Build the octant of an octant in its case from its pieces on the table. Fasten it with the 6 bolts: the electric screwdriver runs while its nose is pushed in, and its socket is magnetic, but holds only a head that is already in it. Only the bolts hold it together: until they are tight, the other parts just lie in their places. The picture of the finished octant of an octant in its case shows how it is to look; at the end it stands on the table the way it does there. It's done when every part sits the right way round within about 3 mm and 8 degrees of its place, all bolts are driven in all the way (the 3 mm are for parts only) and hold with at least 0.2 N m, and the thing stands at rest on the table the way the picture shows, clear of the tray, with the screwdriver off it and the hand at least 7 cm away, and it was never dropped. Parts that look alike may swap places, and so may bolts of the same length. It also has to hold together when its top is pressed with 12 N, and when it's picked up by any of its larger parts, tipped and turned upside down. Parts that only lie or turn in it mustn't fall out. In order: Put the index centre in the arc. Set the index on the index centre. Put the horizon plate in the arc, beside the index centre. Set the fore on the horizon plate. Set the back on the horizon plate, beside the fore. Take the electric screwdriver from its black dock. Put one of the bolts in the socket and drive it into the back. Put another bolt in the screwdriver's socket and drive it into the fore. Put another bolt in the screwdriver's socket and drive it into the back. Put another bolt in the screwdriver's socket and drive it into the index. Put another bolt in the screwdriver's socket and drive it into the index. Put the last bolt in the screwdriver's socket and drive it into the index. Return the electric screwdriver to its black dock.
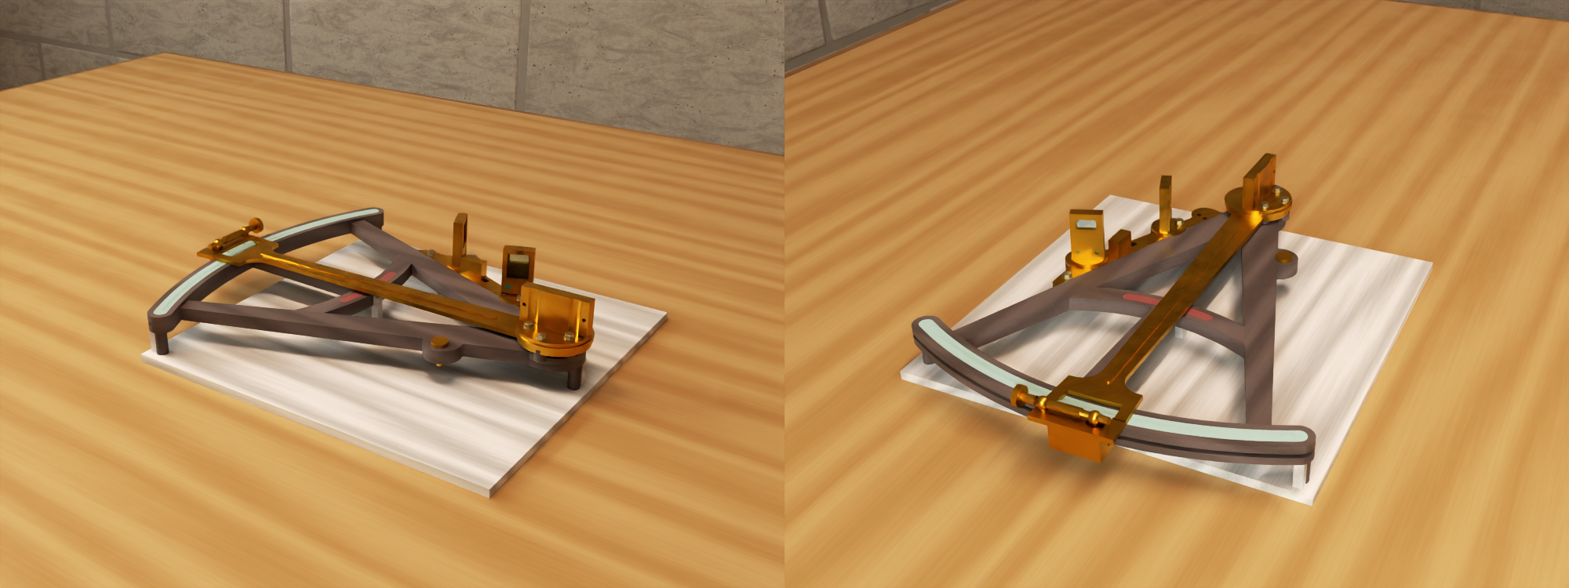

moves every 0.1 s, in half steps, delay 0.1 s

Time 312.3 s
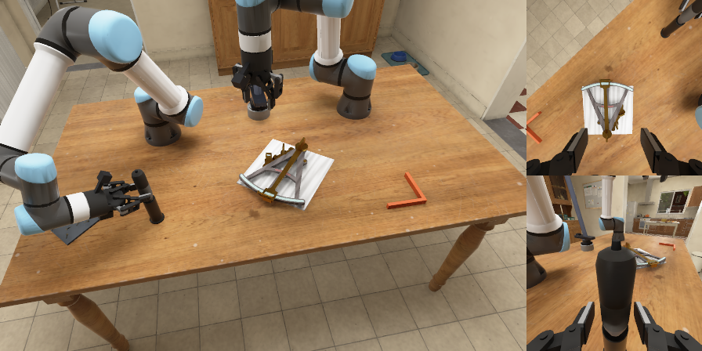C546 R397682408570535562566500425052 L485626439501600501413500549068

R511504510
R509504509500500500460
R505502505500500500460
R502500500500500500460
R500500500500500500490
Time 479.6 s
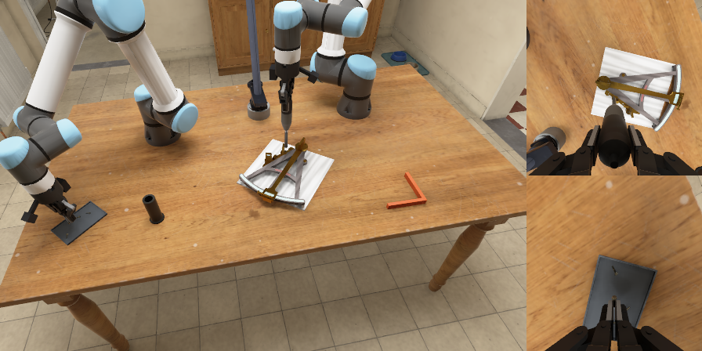C546 R335703401506600503405505530002 L505654479501600500474500403037

R564446519508444473500 L477448477
R572448518506442471500 L466448465
R576452518504444468500 L456448454
R580456521503442466500 L447454446
R582462521501442464500 L443460446
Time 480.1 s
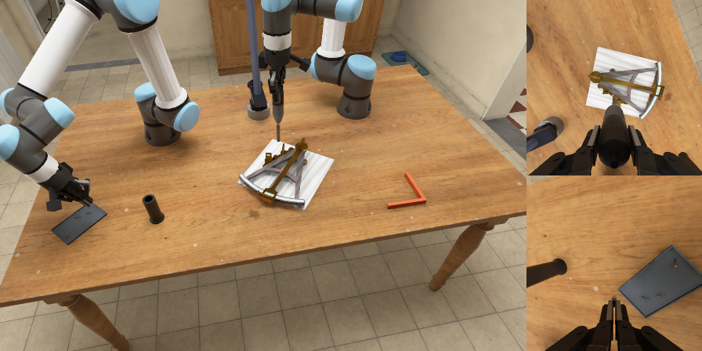C546 R353689406525595516406528479002 L497640469501600500474500403037

R584466521501444462500 L441466444
R588468524501444460500 L439470441
R592470523500446458500 L437474441
R594476523498448457500 L436480439
R594480525496450455500 L438490439
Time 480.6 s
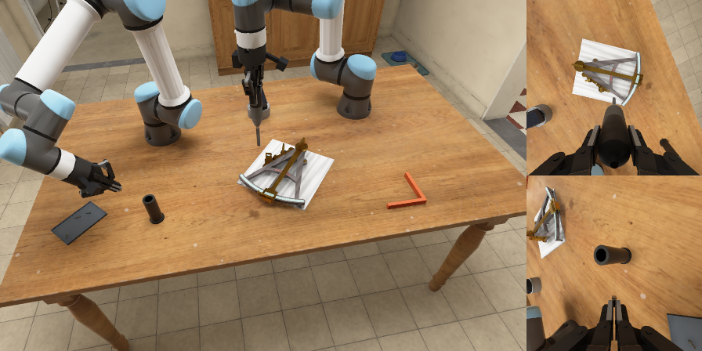C546 R377680412543584534444554437002 L480631453502600500474501403037

R595484525494452455500 L439500441
R598488523494456455500 L447512446498500502500
R599490526494458453500 L454520453
R597494527493460451500 L466520465
R595498527493464451500 L479518479
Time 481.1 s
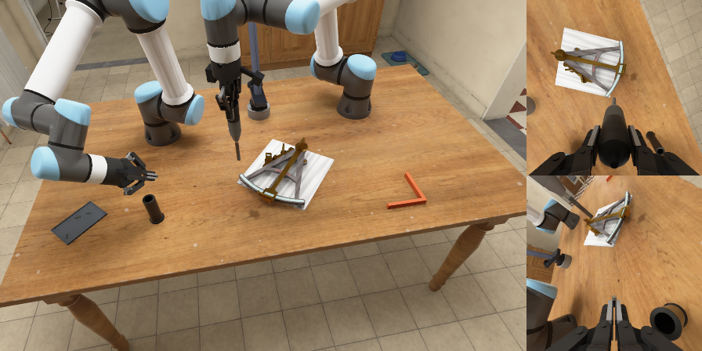C546 R404676419556565551502561421002 L465634439501600500474500403037

R597502525492468453500 L489514490
R599506526492470453500 L496508497
R595512525493472451500
R595520525493476451500
R592528525493480451500 L500498500
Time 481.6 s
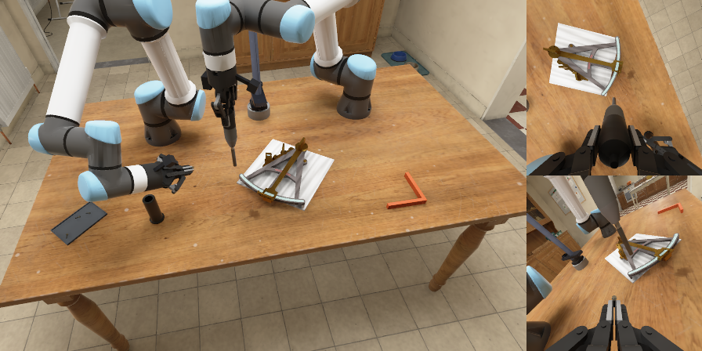C546 R431678427562543566550542425002 L463637437501600499474499403037

R588532524492482453500
R585536526492484455500
R580538523492488458500
R566538519493492463500
R548532515494494471500
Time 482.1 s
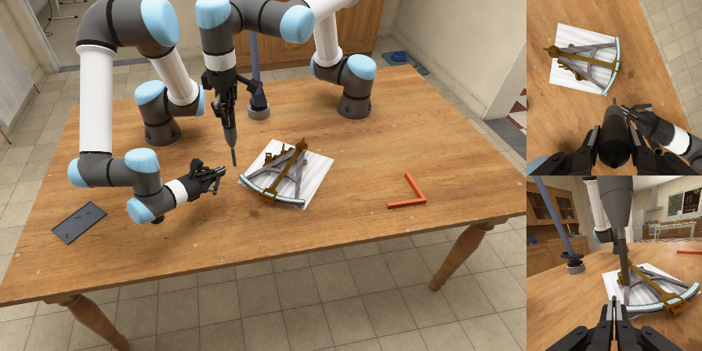C546 R454687433564522574574511433002 L463637437501600499474499403037

R531522510496498481500
R519512507497500490500
hold
R502502500
R500502500500500500500
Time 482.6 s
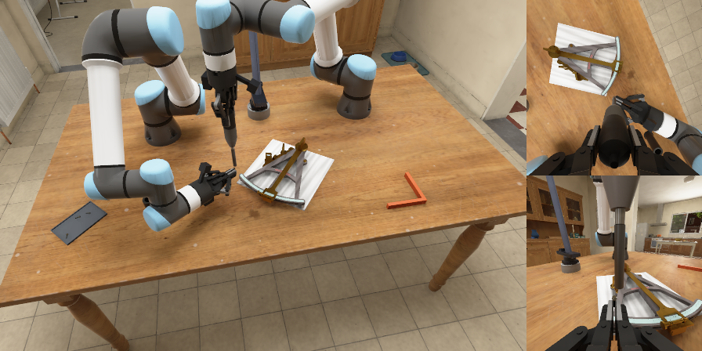C546 R460691435565516575576499435002 L463637437501600499474499403037

hold
R500500500
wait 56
L498502502
L493508505
L493512505
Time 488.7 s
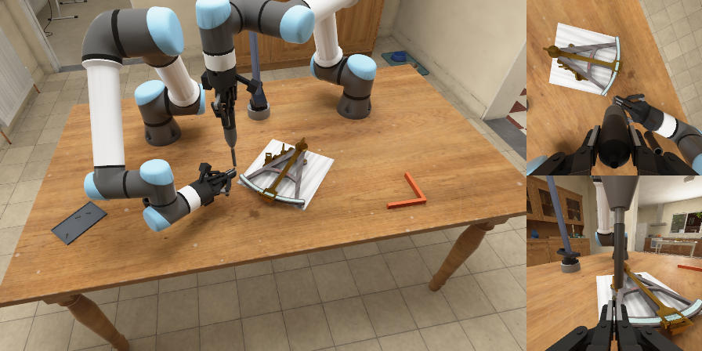C546 R460691435565516575576499435002 L463637437501600499474499403037

L498512502
R500498500 L500508500
hold
hold
hold
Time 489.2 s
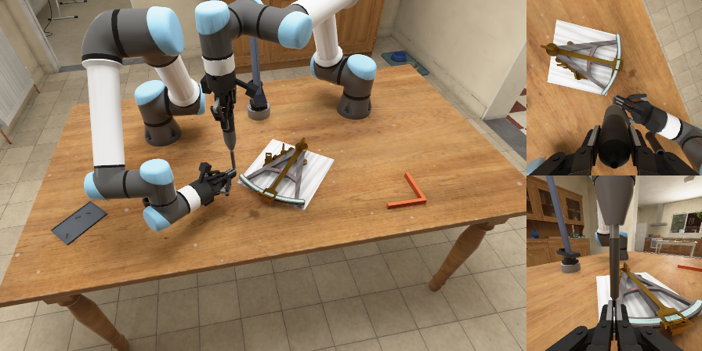C546 R460691435565516575576499435002 L462640438501600499474499403037

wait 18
L500502500
L500504500500504500500
L500502500500518500500
R500500500 L500498500500530500500
L500498500500534500500
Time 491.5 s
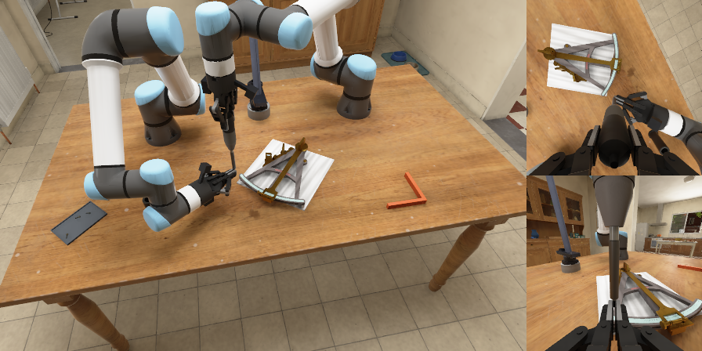C546 R460691435565516575576499435002 L462641438501600499465500406037

L500498500500536500500
L500498500500536500500
L500498500500536500500
L500498500500536500500
L500498500500536500500
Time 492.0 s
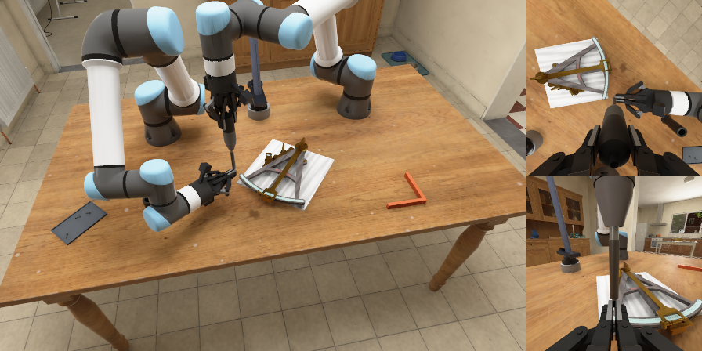C546 R460691435565516575576499435002 L462641438500600499435500424037

L500498498500536500500
L502498498500536500500
L502500498500536500500
L500498500500536500500
L500498500500534500500
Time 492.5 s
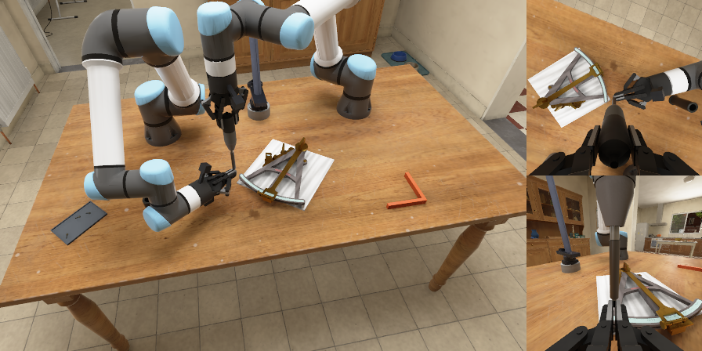C546 R460691435565516575576499435002 L462641437500600500413500451037

L500498500500534500500
L500498498500536500500
L500500498500536500500
L500498500500536500500
L500498500500532500500
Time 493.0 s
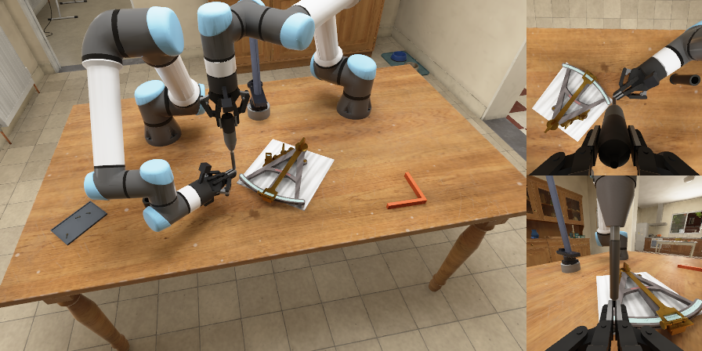C546 R460691435565516575576499435002 L462641437499600500401500483037

L500500500500518500500
hold
hold
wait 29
R500500500500500500514
R500502500500500500508
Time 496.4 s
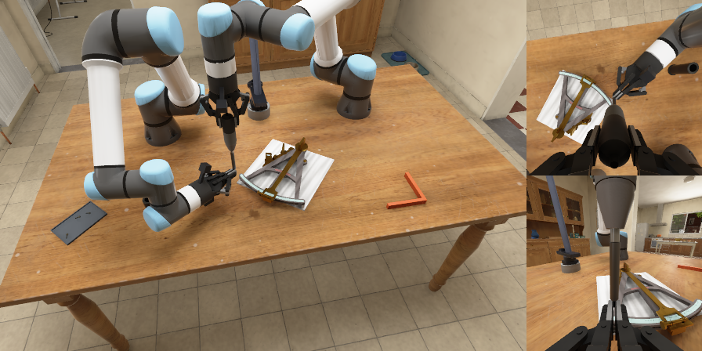C546 R460691435565516575576499435002 L462641437499600500400499495037

hold
R500500500
hold
hold
hold
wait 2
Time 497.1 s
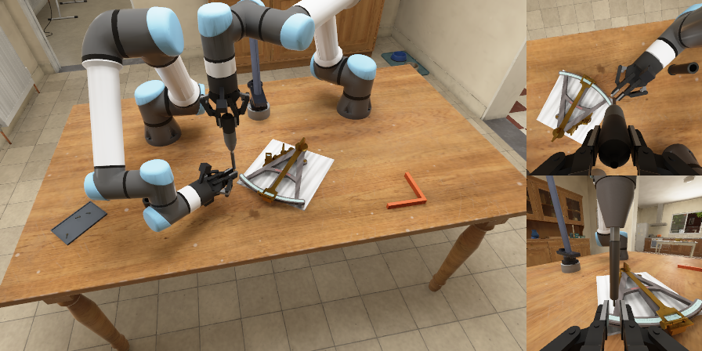C546 R460691435565516575576499435014 L462641437499600500400499495037

hold
hold
hold
hold
hold
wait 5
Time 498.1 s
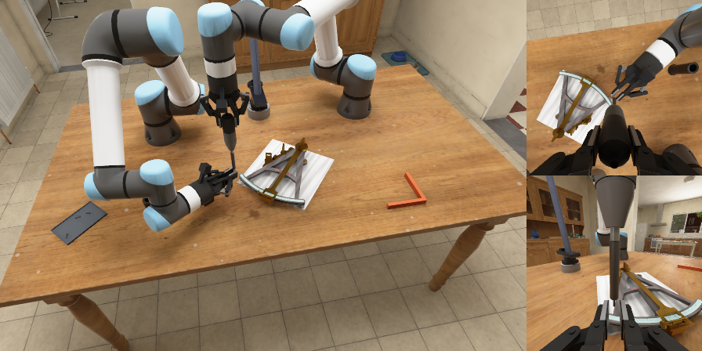C546 R460691435565516575576499435014 L462641437499600500400499495037

hold
hold
hold
hold
hold
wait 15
